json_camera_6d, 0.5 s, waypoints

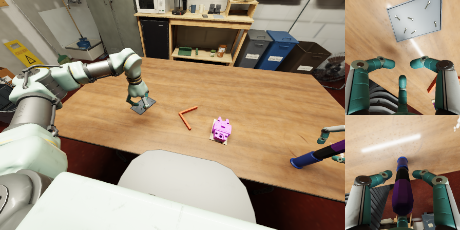R 572 120 406, 0 63 77, 55 65 -53, 52, tips 0 -34 147, 29 17 147, -29 17 147. L -163 -54 625, 0 63 78, 37 -72 59, 36, tips 0 26 133, 22 -13 133, -23 -13 133. Base. Camera 556, 0 -63 -78
{"right": {"position": [0.572, 0.120, 0.406], "rotation": [0.835, -0.425, 0.348, 0.550, 0.646, -0.530], "gripper": 0.052, "thumb": [0.000, -0.034, 0.147], "index": [0.029, 0.017, 0.147], "middle": [-0.029, 0.017, 0.147]}, "left": {"position": [-0.163, -0.054, 0.625], "rotation": [-0.929, -0.285, 0.235, 0.369, -0.722, 0.585], "gripper": 0.036, "thumb": [0.000, 0.026, 0.133], "index": [0.022, -0.013, 0.133], "middle": [-0.023, -0.013, 0.133]}, "base": [0.000, 0.000, 0.000]}

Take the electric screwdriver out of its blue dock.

{"right": {"position": [0.572, 0.136, 0.424], "rotation": [0.836, -0.426, 0.346, 0.549, 0.650, -0.526], "gripper": 0.052, "thumb": [0.000, -0.034, 0.146], "index": [0.030, 0.017, 0.147], "middle": [-0.030, 0.017, 0.147]}, "left": {"position": [-0.164, -0.054, 0.625], "rotation": [-0.929, -0.284, 0.236, 0.369, -0.722, 0.585], "gripper": 0.036, "thumb": [0.000, 0.026, 0.133], "index": [0.023, -0.013, 0.133], "middle": [-0.023, -0.013, 0.132]}, "base": [0.000, 0.000, 0.000]}
